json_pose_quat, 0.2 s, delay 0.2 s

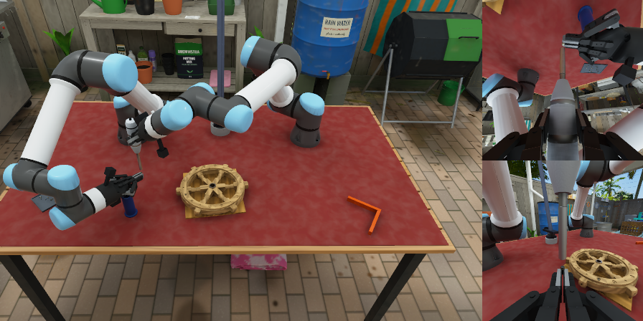R 507 -293 151, -77 63 -13, 63 77 1, 2. L 493 -270 324, -47 -60 -64, 78 -62 0, 37. Camera 1388 25 1001, -76 5 -65, 3 100 4
{"right": {"position": [0.507, -0.293, 0.151], "rotation": [0.621, -0.250, -0.708, -0.225], "gripper": 0.002}, "left": {"position": [0.493, -0.270, 0.324], "rotation": [0.187, 0.815, 0.394, -0.381], "gripper": 0.037}}

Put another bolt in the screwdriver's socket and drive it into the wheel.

{"right": {"position": [0.506, -0.291, 0.150], "rotation": [0.622, -0.254, -0.706, -0.223], "gripper": 0.000}, "left": {"position": [0.493, -0.270, 0.325], "rotation": [0.187, 0.815, 0.394, -0.382], "gripper": 0.027}}
